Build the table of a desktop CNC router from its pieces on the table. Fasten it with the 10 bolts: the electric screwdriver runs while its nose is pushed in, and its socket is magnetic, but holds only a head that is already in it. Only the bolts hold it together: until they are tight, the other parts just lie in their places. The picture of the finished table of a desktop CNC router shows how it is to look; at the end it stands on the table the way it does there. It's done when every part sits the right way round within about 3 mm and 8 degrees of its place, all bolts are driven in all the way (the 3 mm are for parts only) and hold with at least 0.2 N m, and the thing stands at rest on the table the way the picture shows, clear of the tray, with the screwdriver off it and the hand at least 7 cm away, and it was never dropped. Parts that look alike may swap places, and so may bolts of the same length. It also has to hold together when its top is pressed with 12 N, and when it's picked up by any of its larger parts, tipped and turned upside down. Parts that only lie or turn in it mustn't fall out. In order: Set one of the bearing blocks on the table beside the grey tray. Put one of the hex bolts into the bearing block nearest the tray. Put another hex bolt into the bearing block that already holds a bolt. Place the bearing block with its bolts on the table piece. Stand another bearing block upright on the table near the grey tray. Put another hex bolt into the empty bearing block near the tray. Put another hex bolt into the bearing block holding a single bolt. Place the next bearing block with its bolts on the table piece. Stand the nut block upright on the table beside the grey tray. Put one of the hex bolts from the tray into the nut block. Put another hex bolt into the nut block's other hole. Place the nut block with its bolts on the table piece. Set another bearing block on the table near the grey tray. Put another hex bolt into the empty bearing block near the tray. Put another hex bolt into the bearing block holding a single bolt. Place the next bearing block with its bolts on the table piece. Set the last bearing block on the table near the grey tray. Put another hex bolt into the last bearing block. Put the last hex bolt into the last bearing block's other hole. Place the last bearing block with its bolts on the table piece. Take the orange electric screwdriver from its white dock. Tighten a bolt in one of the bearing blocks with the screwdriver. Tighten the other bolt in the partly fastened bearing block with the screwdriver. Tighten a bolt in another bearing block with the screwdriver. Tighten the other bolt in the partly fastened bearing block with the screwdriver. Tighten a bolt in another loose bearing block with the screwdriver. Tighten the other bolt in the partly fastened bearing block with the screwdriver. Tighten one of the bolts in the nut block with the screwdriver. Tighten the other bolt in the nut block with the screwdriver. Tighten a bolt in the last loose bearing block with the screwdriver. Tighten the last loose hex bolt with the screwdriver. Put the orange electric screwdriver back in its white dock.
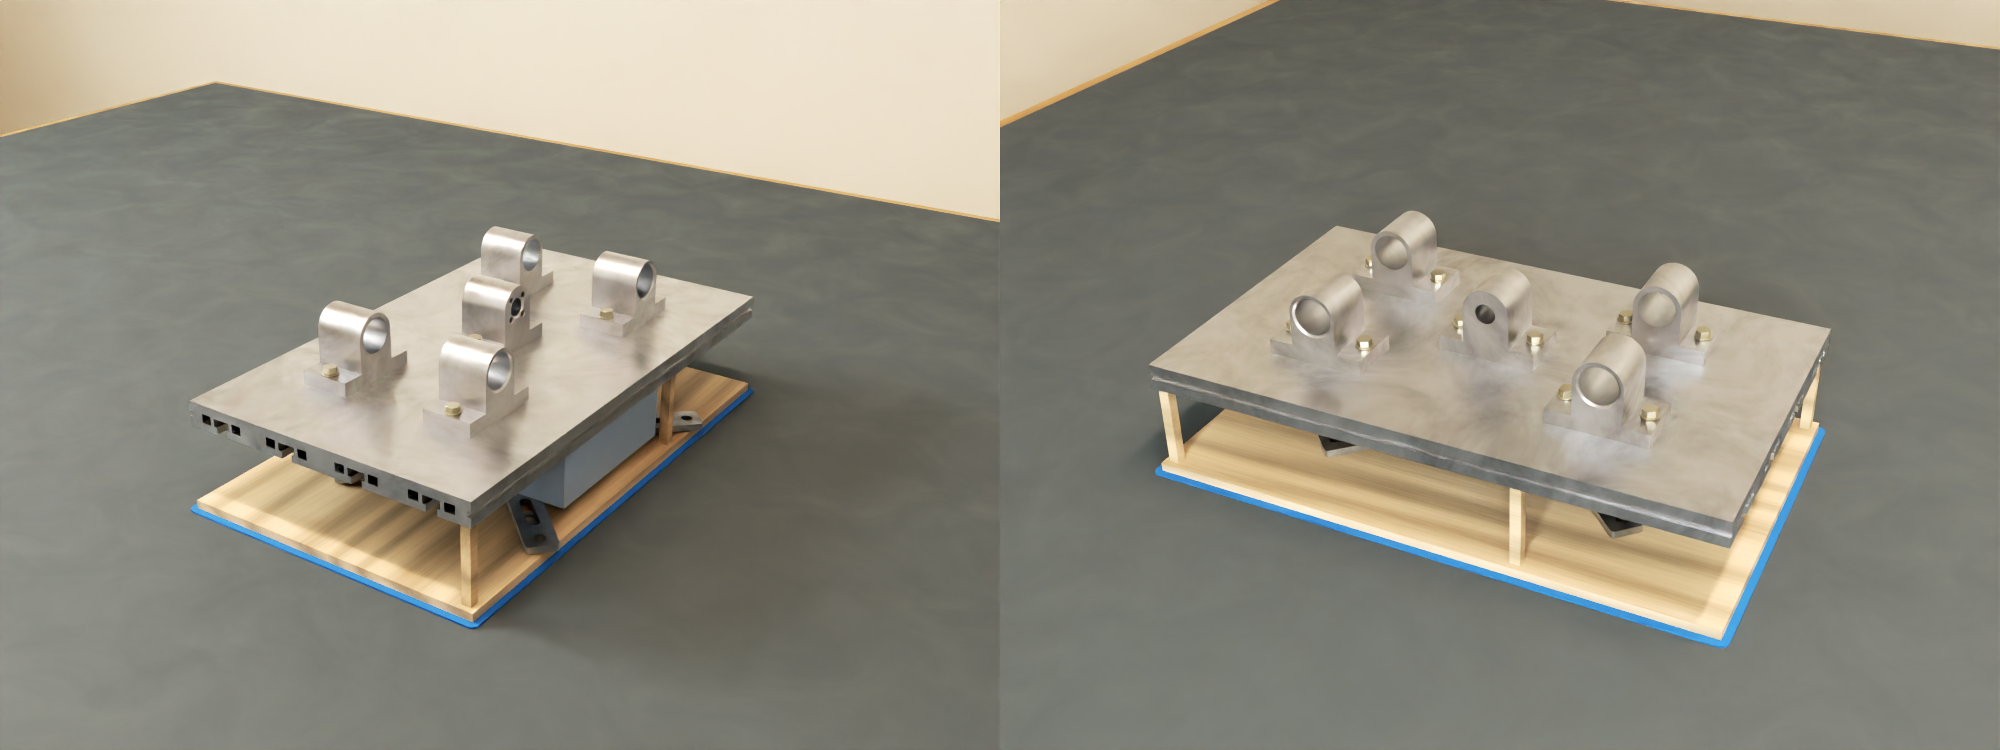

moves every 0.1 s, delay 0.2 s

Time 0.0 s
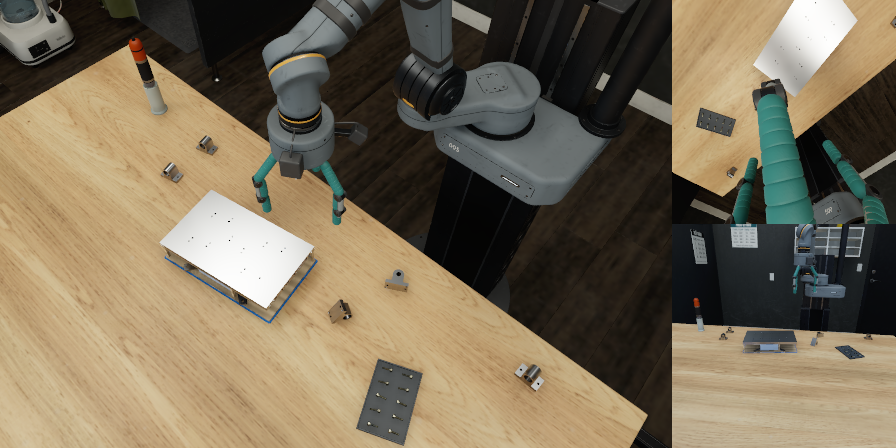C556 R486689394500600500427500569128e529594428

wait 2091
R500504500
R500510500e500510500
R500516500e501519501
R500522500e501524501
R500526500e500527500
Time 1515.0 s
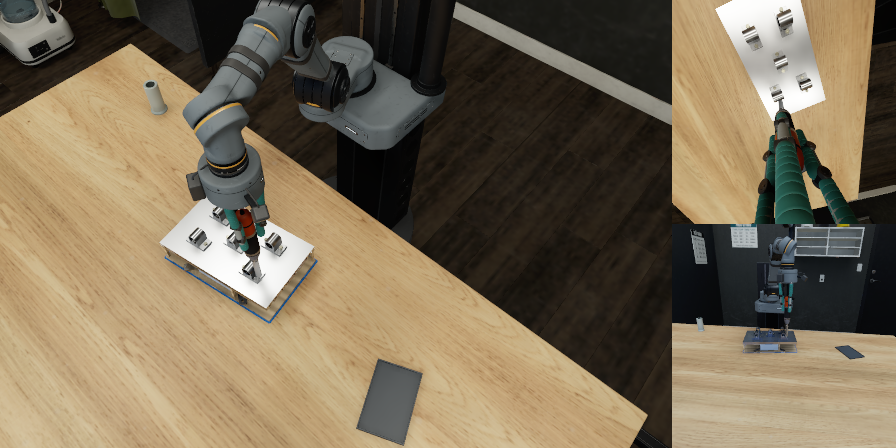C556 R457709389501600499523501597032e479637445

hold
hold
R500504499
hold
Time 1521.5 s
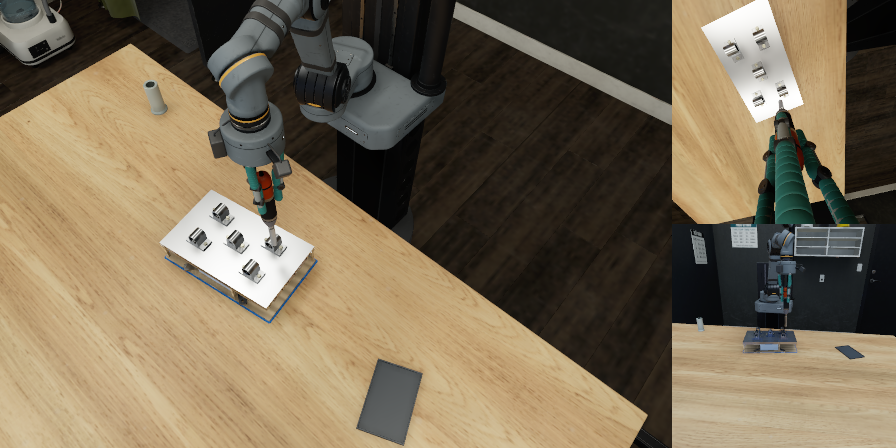C556 R468700405501600498523502597032e487629462

hold
hold
hold
hold
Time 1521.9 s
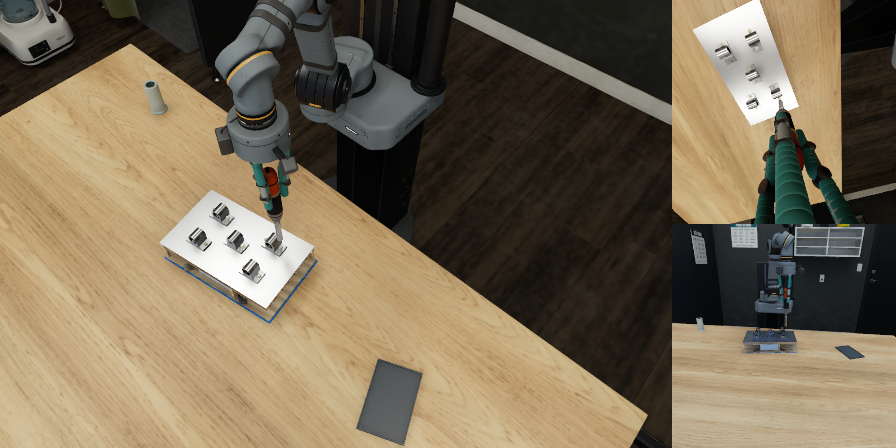C556 R469701406502600499523501597032e488628463

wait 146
R500500499
R500501498
R500504498
R501506500
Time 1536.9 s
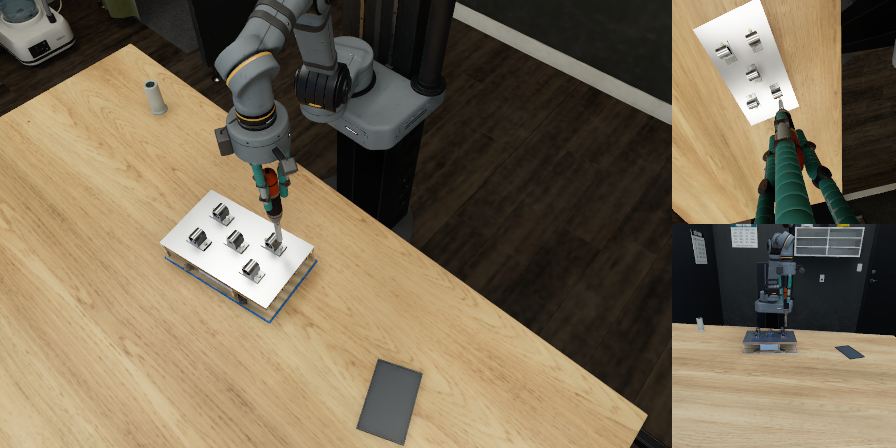C556 R468701406502600499523501597032e488629462

R501508501
R500508500
R500507500
R500506500
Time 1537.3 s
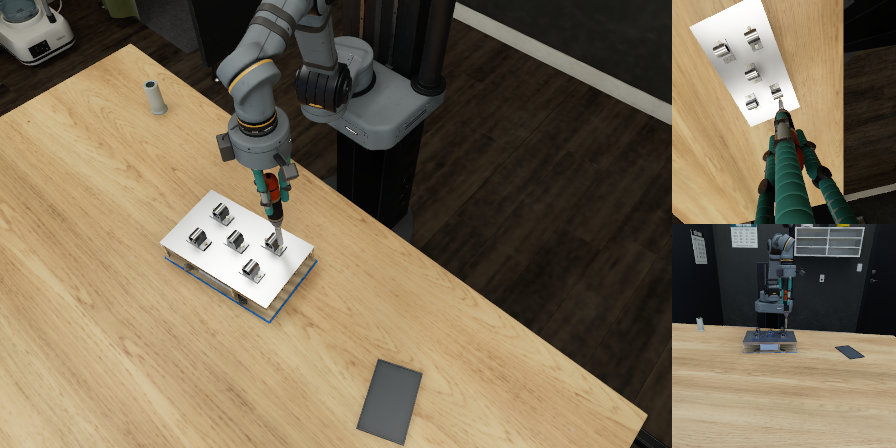C556 R469704406502600499523501597032e488629462

R500504501
R500502501
R500501500
R501501500
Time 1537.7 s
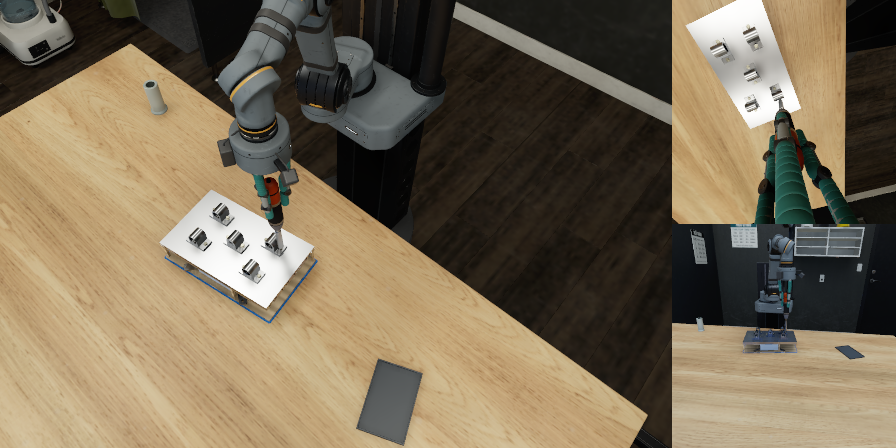C556 R468707406502600499523501597032e488629462

R501501500
R500501500
R500502500
hold
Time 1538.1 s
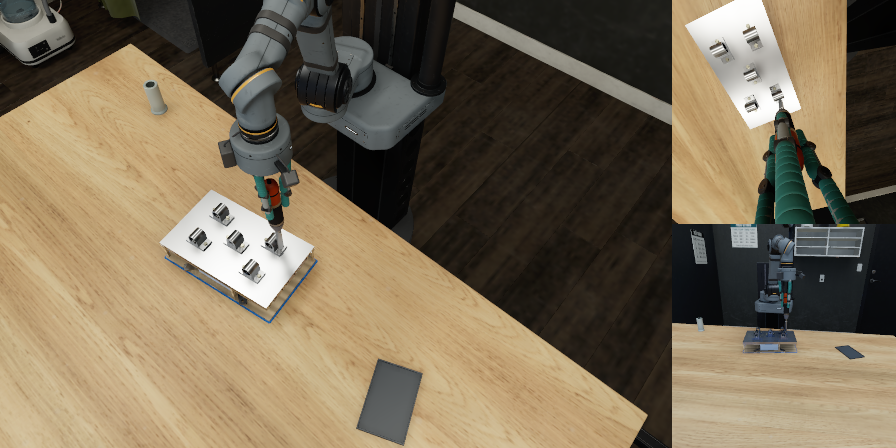C556 R469708406501600499523501597032e488629462

R500503500
hold
R500503500
hold
hold
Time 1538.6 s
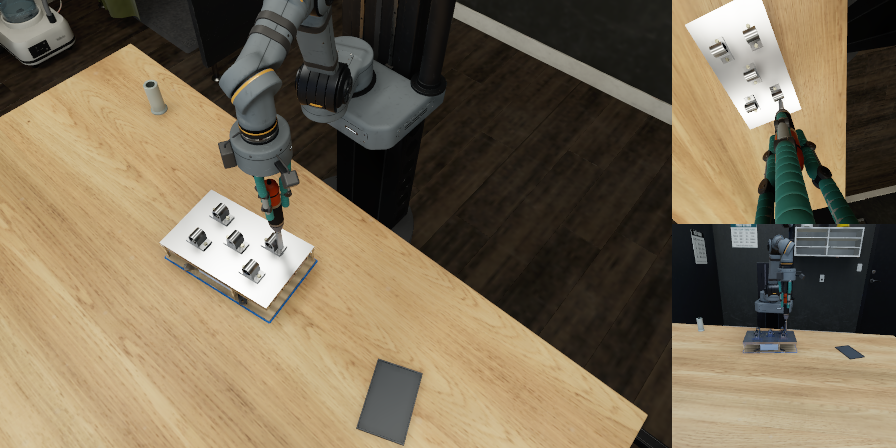C556 R469708406501600499523501597032e488629462

hold
hold
hold
hold
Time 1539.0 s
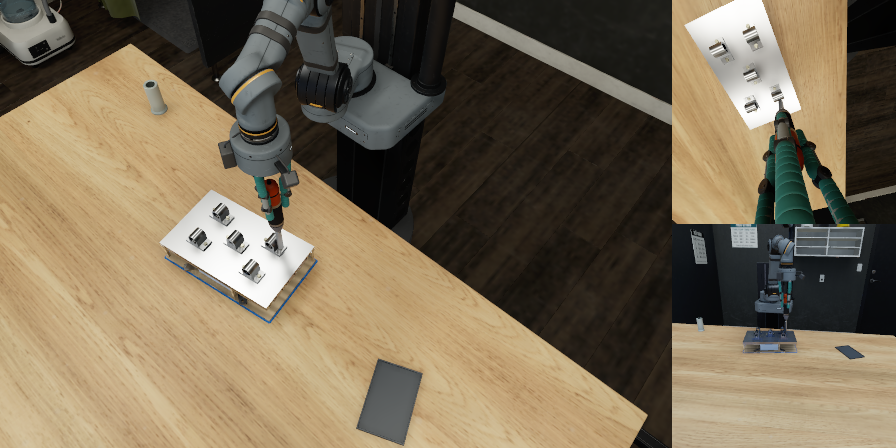C556 R469708406501600499523501597032e488629462

hold
hold
hold
hold
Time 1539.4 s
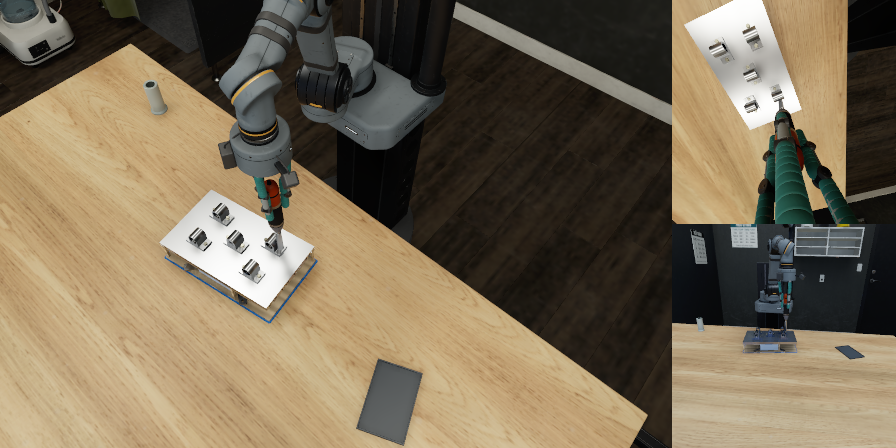C556 R469709406501600499523501597032e488629462

hold
hold
hold
hold
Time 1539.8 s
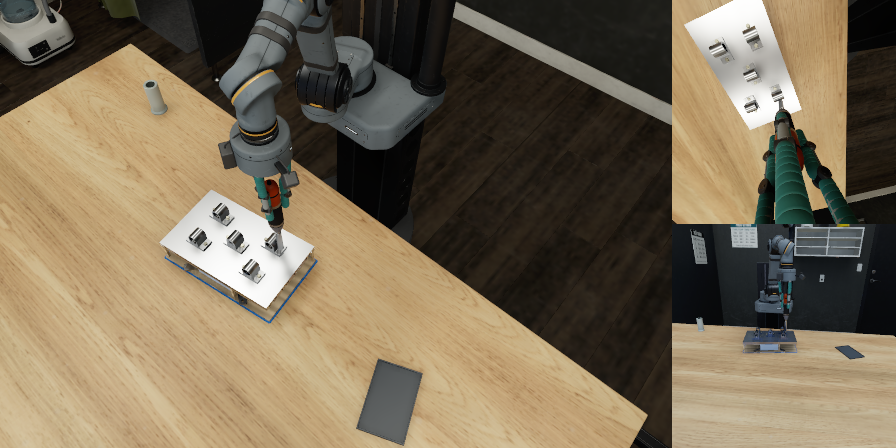C556 R469709406501600499523501597032e488629462

hold
hold
hold
hold
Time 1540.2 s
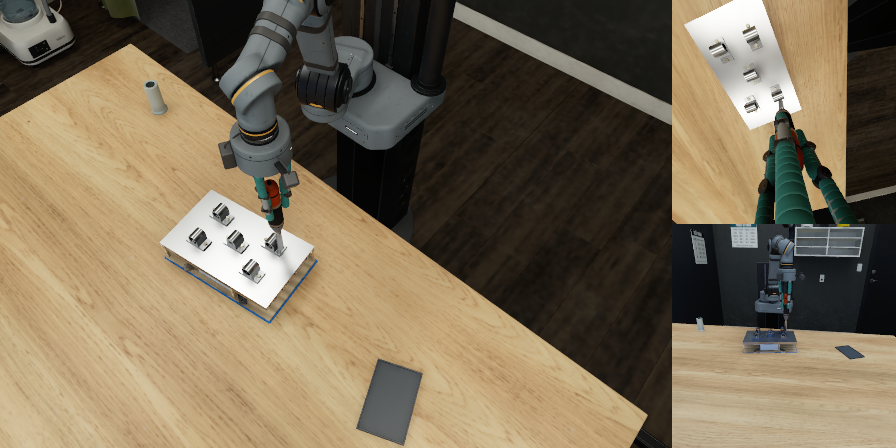C556 R469709406501600499523501597032e488629462

hold
hold
hold
hold
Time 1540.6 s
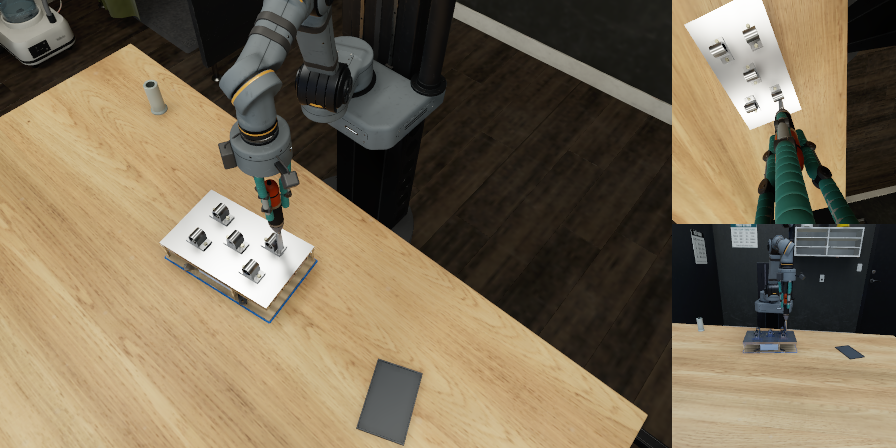C556 R469709406501600499523501597032e488629462

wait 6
R500502500
R501503500
hold
R500502500
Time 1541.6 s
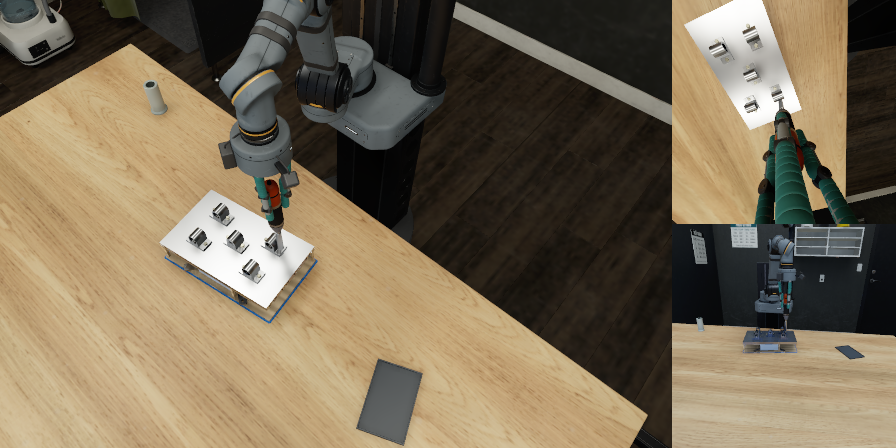C556 R469709406501600499523501597032e488629462

R500503500
hold
R500503500
hold
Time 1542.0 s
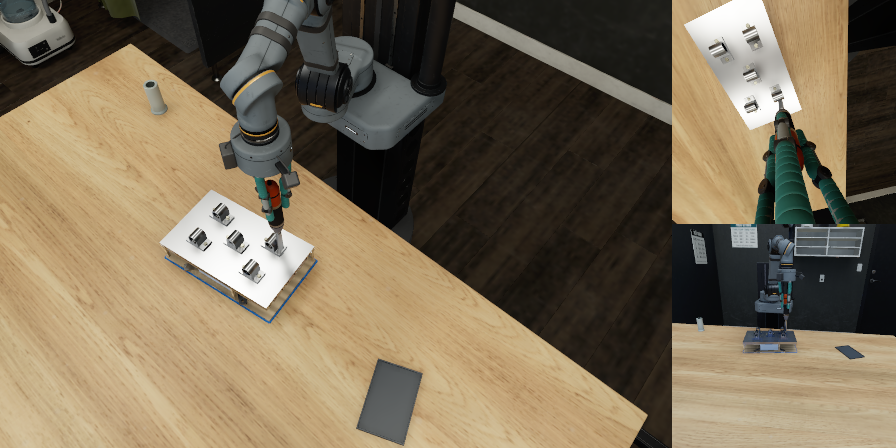C556 R469709406501600499523501597032e488629462

R500504499
hold
hold
hold
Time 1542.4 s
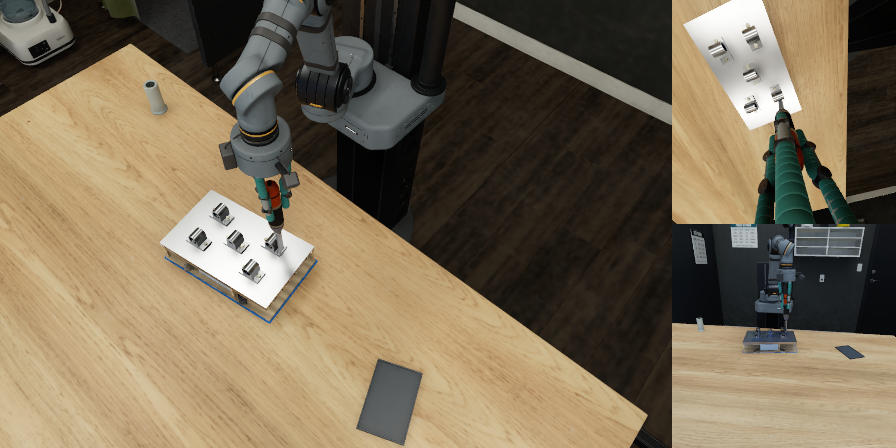C556 R469710406501600499523501597032e488629462

R500503500
hold
R500503500
hold
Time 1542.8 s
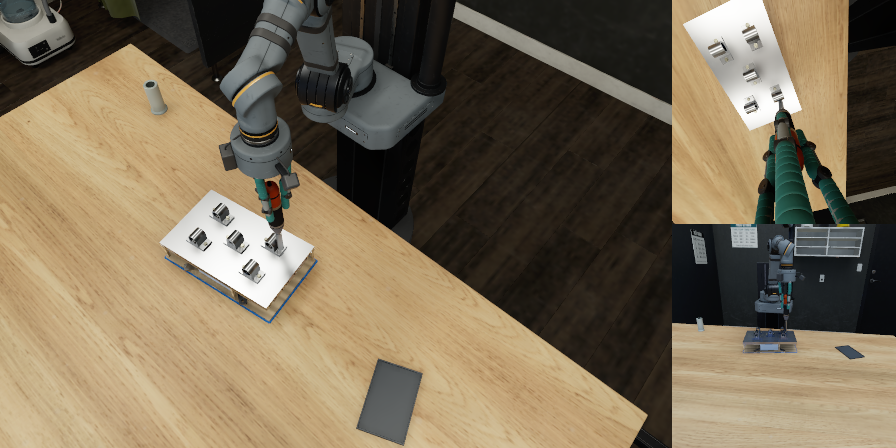C556 R469710406501600499523501597032e488629462

R500504500
hold
hold
hold
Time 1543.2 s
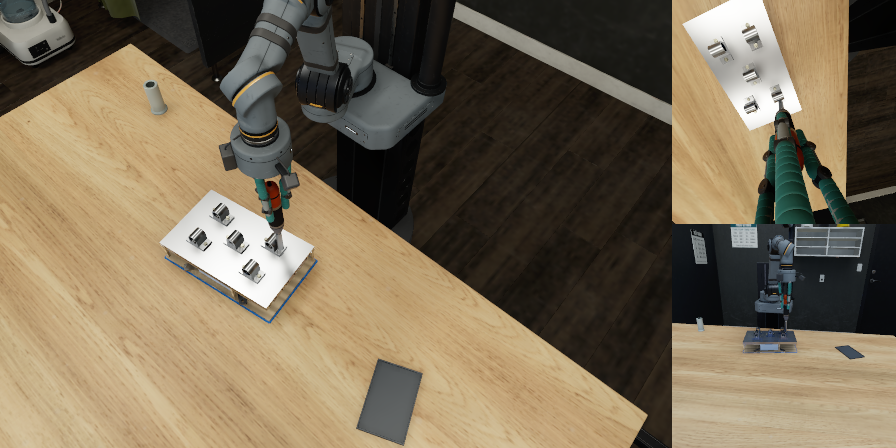C556 R469710406501600499523501597032e488629462

hold
hold
R500504500
hold
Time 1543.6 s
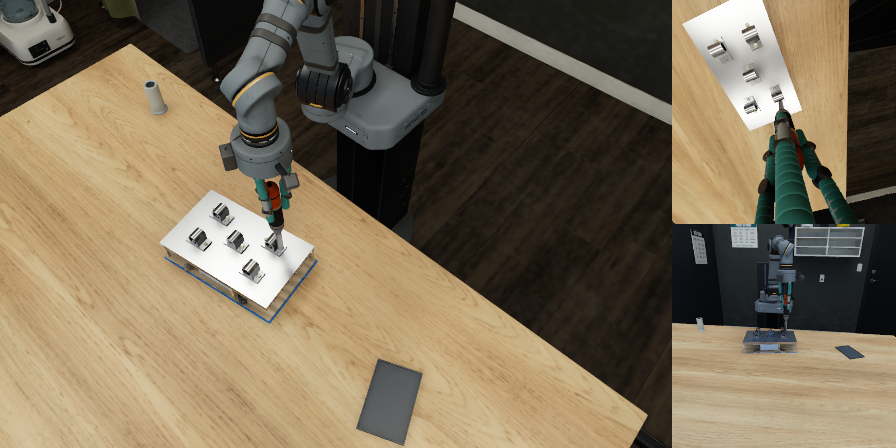C556 R469710406501600499523501597032e488629462

hold
hold
hold
hold
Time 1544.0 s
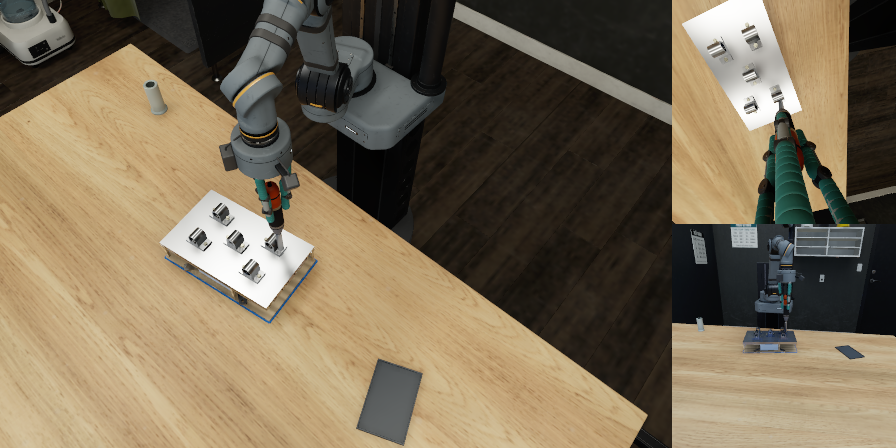C556 R469710406501600499523501597032e488629462

R500504499
hold
hold
hold
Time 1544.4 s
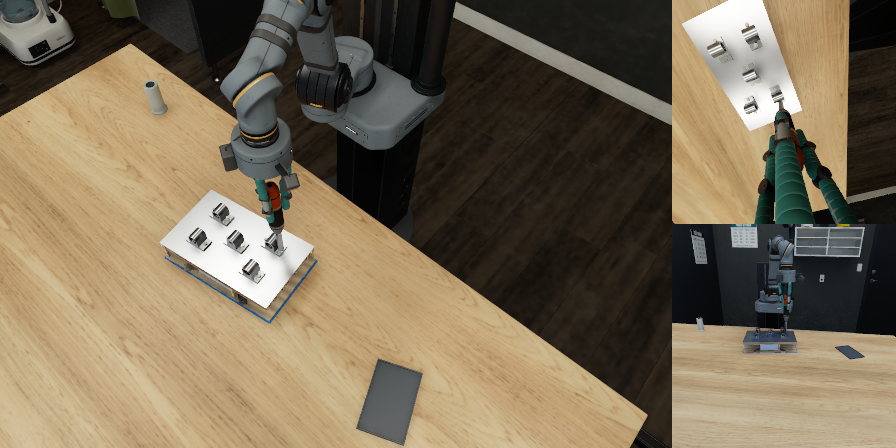C556 R469711406501600499523501597032e488629461

R500503500
hold
hold
R500504500
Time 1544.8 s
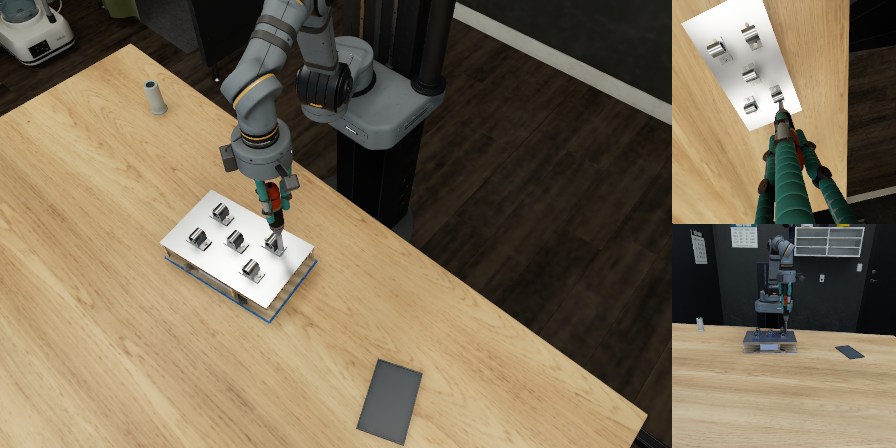C556 R469711406501600499523501597032e488629462

hold
hold
hold
hold
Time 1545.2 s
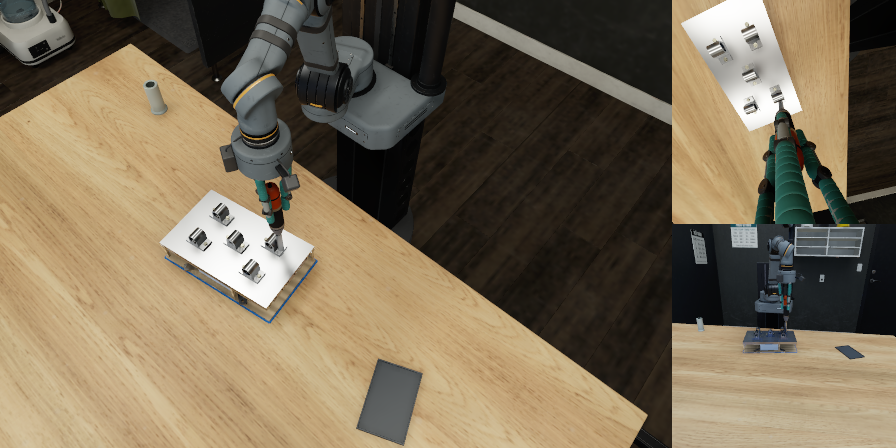C556 R469711406501600499523501597032e488629462

hold
R500503499
R500504499
hold
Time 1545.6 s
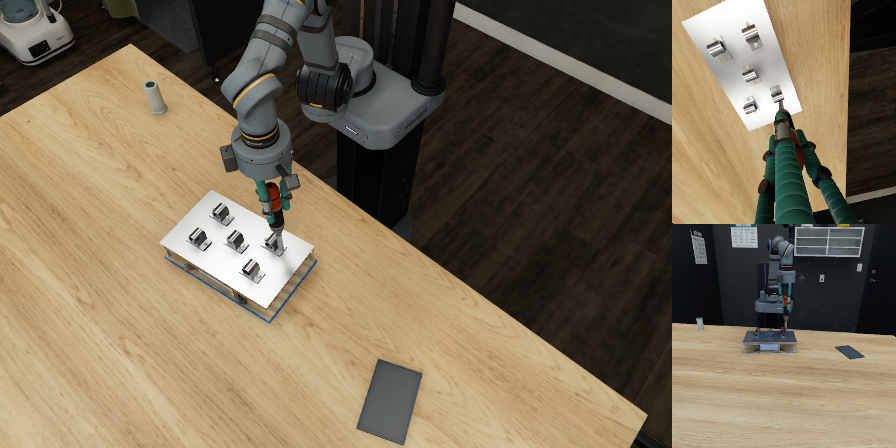C556 R469711406501600499523501597032e488629462

hold
hold
hold
hold
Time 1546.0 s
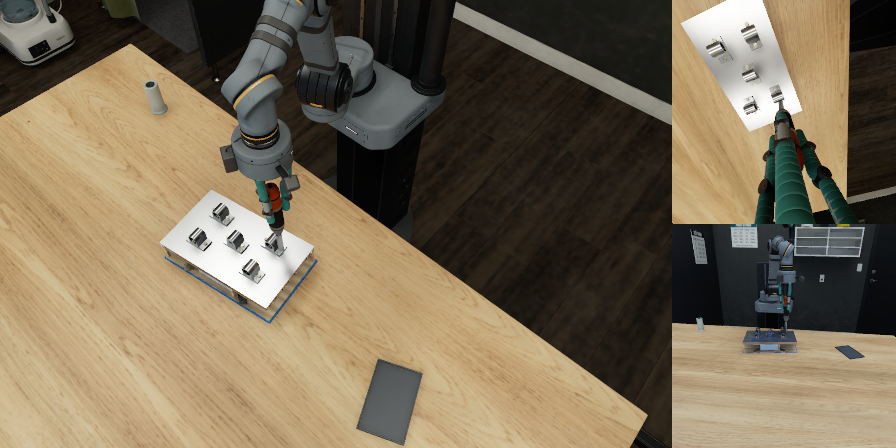C556 R469711406501600499523501597032e488629461

hold
hold
hold
hold
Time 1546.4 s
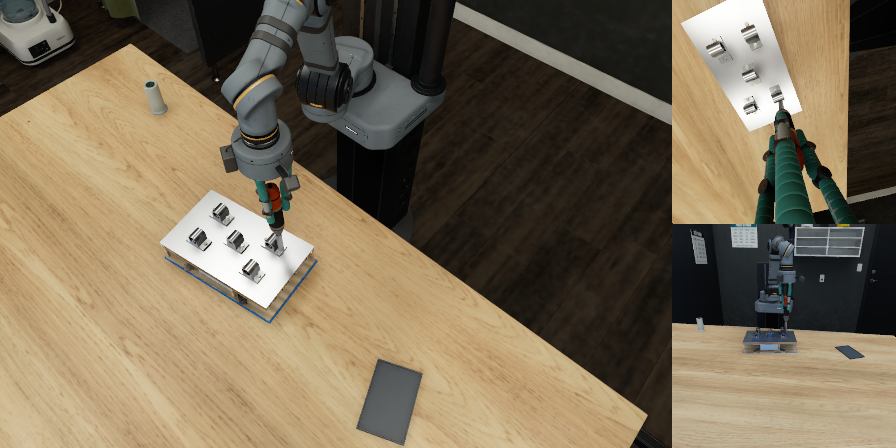C556 R469711406501600499523501597032e488629461

hold
hold
hold
hold
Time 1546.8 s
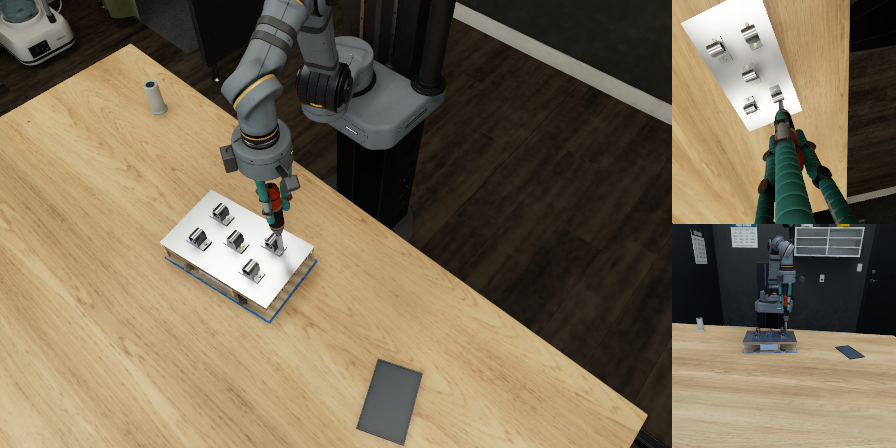C556 R469711406501600499523501597032e488629461

R500501500
R500498499
R500495499
R500494499
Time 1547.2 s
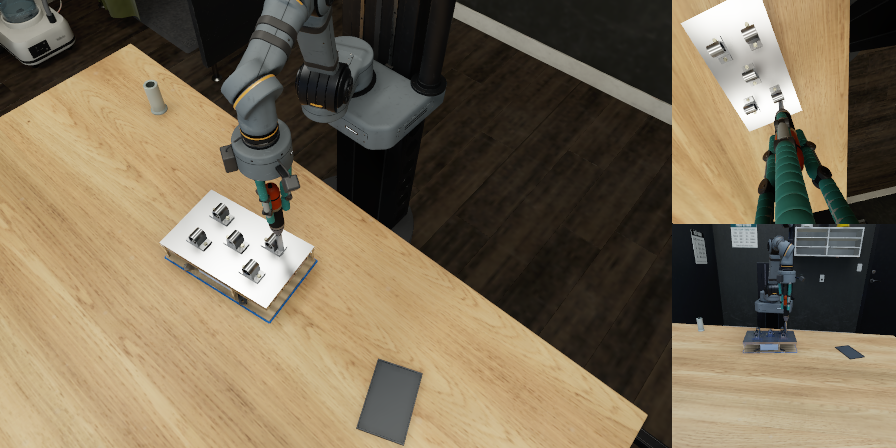C556 R469711406501600499523501597032e488629462

R500490500
R501485501
R500481501
R499477501
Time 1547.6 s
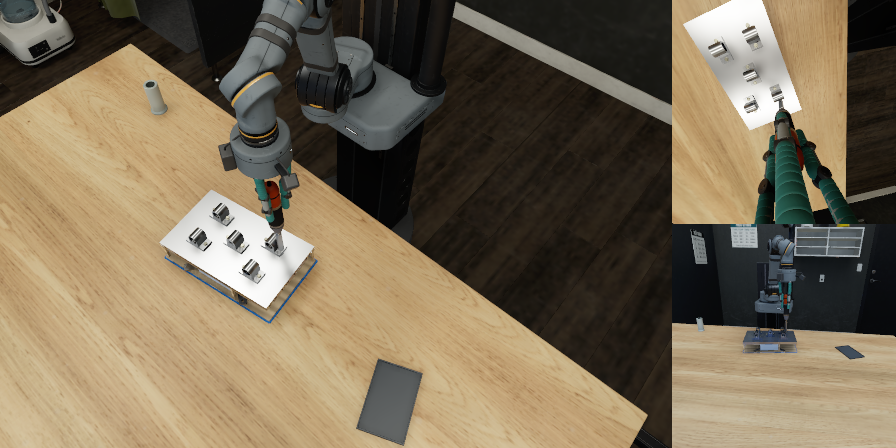C556 R469708406502600499523501597032e488629462

R492480505
R481488511
R477497514
R482503511
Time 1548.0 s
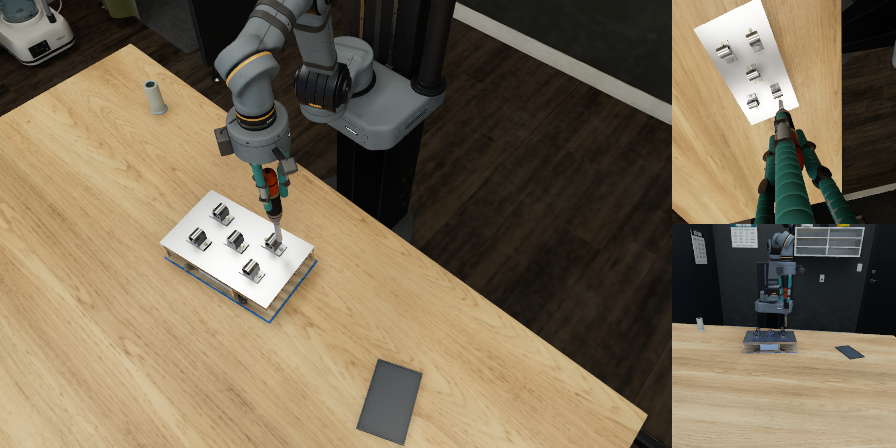C556 R467699407501600499523501597032e486628464

R491503506
R497501502
hold
hold
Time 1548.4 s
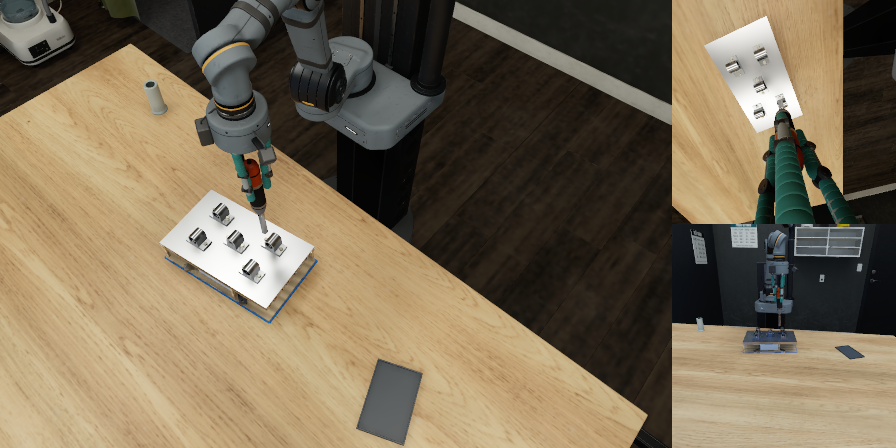C556 R460700411502600499523501597032e484628466

hold
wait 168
R500500501
R501502501
R501505501
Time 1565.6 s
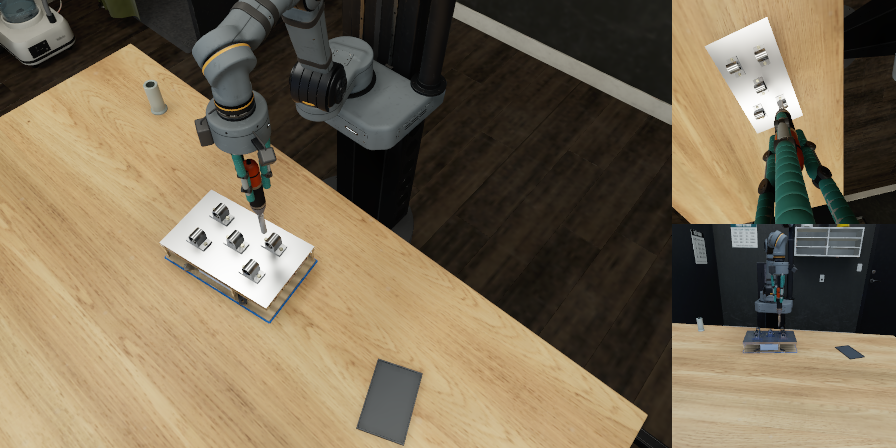C556 R460700411502600499523501597032e484628466

R500506500
R500508500
R500510500
R500508501
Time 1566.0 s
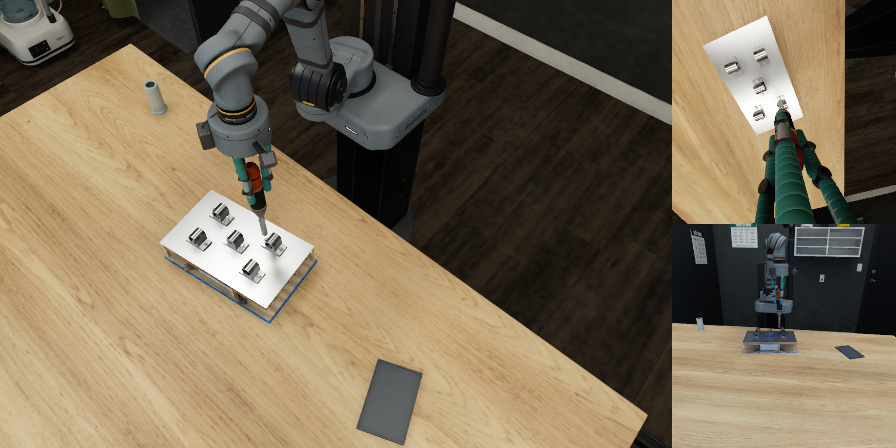C556 R460704411502600499523501597032e484628466

R500505501
R500503500
R500502500
R500502500
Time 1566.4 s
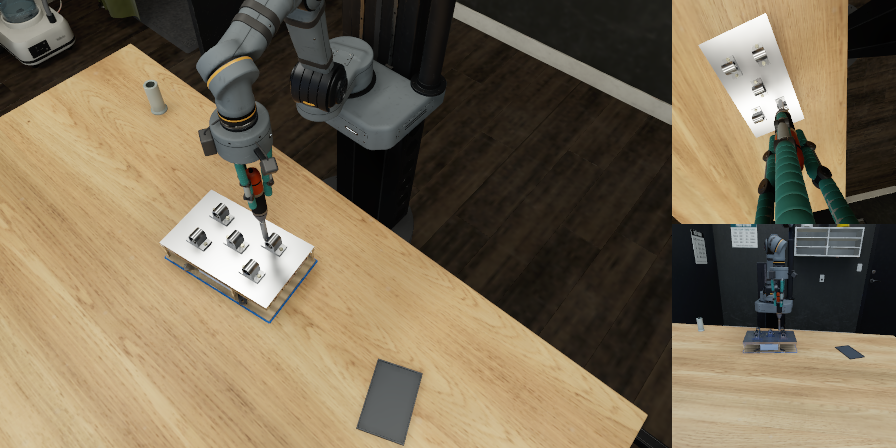C556 R460707411502600499523501597032e484628465

hold
R500501501
R500501501
R500501500
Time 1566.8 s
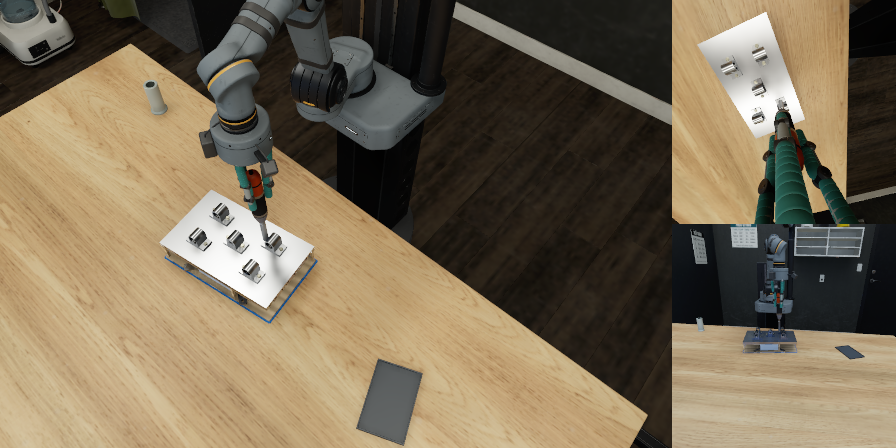C556 R460708411502600499523501597032e484628465

R500502500
R500503500
hold
hold
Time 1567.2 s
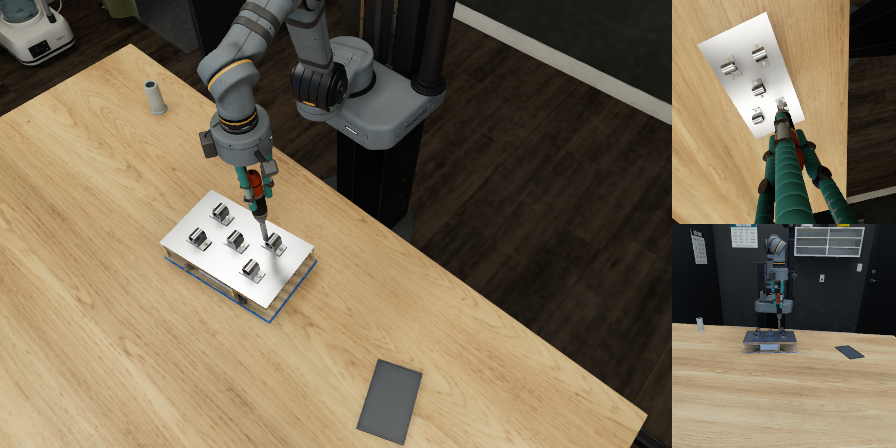C556 R460708412502600499523501597032e484628465

hold
hold
hold
hold
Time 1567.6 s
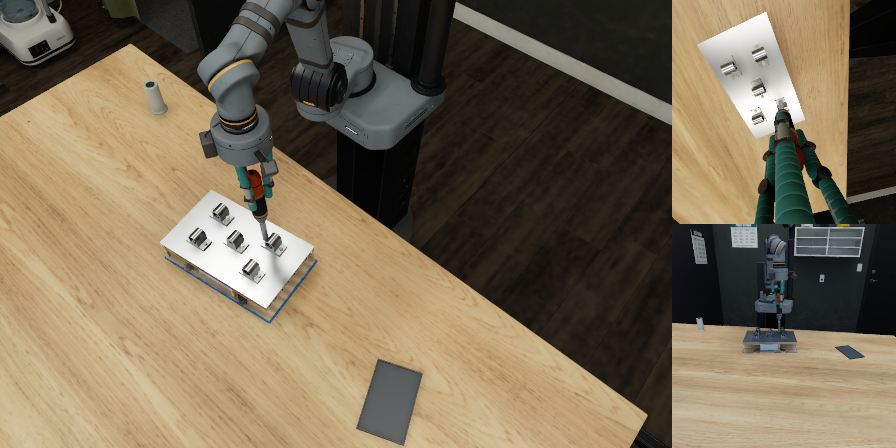C556 R460708412502600499523501597032e484628466

hold
hold
hold
hold
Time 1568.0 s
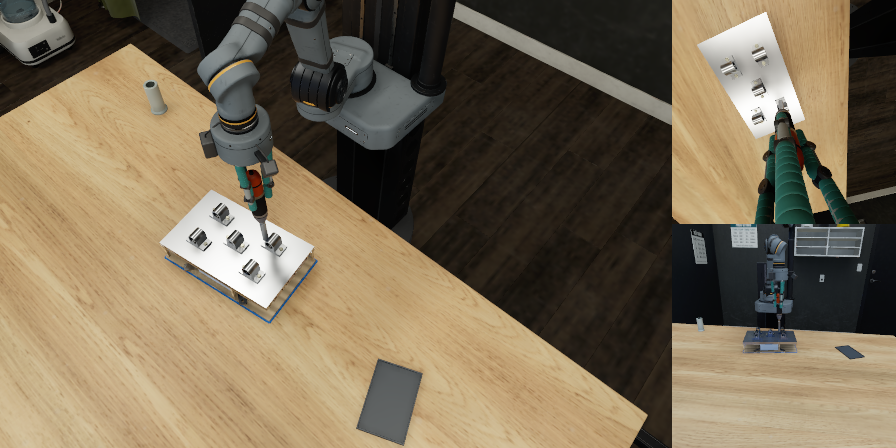C556 R460708412502600499523501597032e484628465

hold
hold
hold
hold
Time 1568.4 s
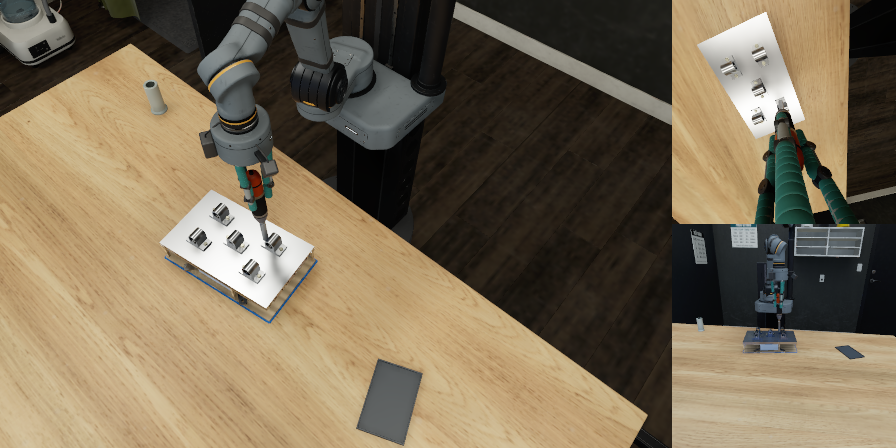C556 R460708412502600499523501597032e484628466

hold
hold
hold
hold
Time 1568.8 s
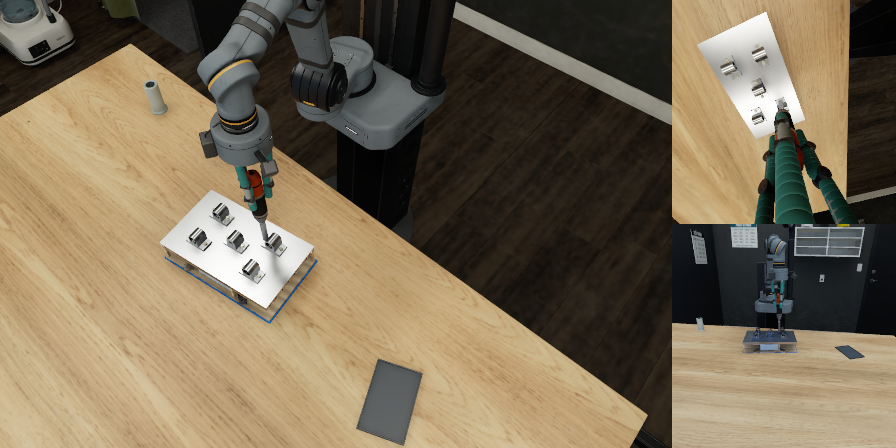C556 R460708412502600499523501597032e484628466

hold
hold
hold
hold
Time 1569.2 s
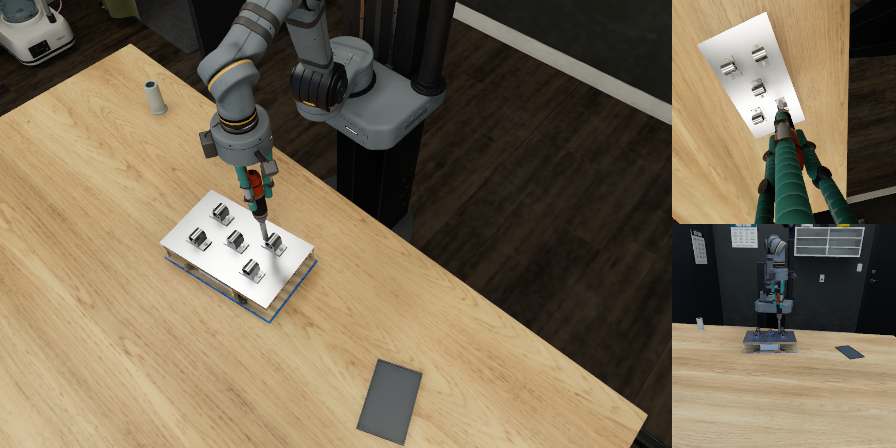C556 R460708412502600499523501597032e484628466

hold
hold
hold
hold
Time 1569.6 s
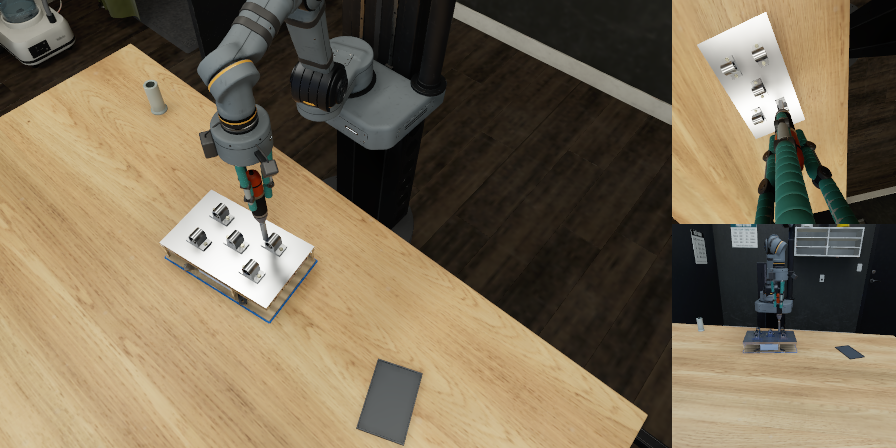C556 R460708412502600499523501597032e484628466

hold
hold
hold
R500503500
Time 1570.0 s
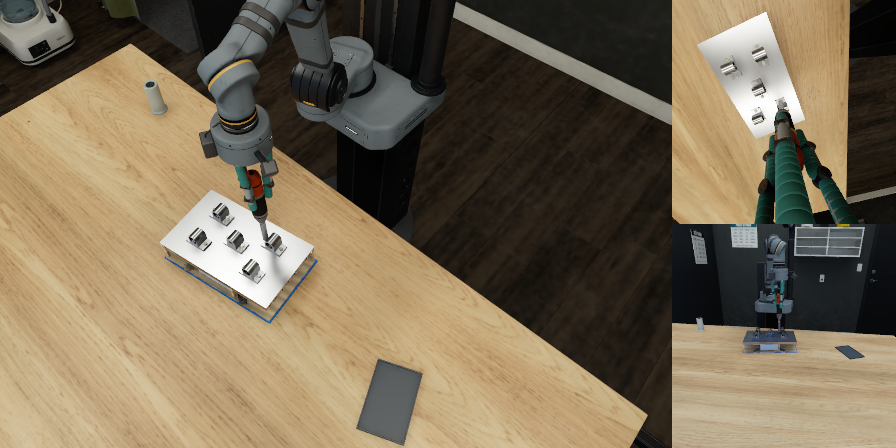C556 R460708412502600499523501597032e484628466

hold
R501503499
hold
R500503500
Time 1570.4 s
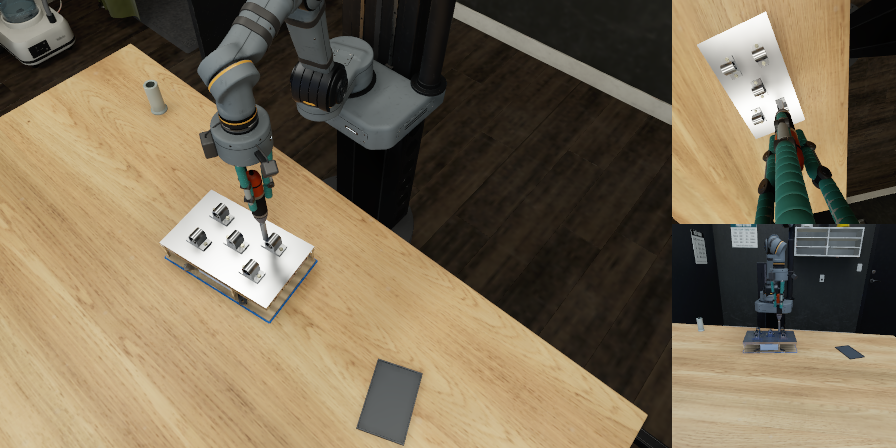C556 R460709412502600499523501597032e484628465

hold
R500502500
R500503499
hold
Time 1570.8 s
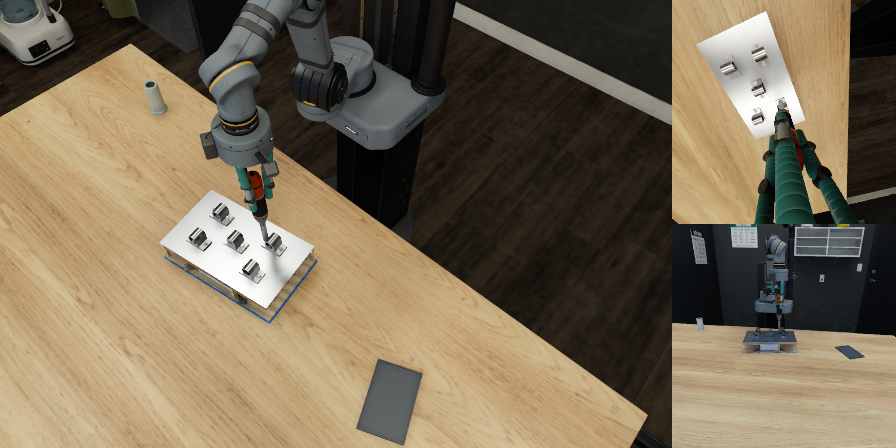C556 R460709412501600499523501597032e484628465

R500503500
hold
R500503500
hold
